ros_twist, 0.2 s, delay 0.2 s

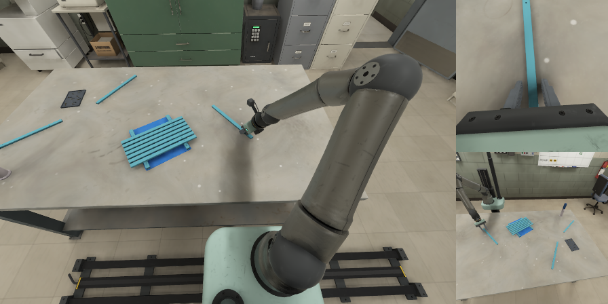R 594 55 21, 42 36 -84, 64 -77 -1, 34. Base. Camera 5 149 672, 57 -1 -82, -2 -100 0

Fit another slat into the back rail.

twist: {linear: {x: 0.170, y: 0.137, z: -0.006}, angular: {x: -0.55, y: 0.65, z: 0.01}}
gripper: {position: 0.034}
cmd_vel: {linear: {x: 0.000, y: 0.000}, angular: {z: 0.00}}
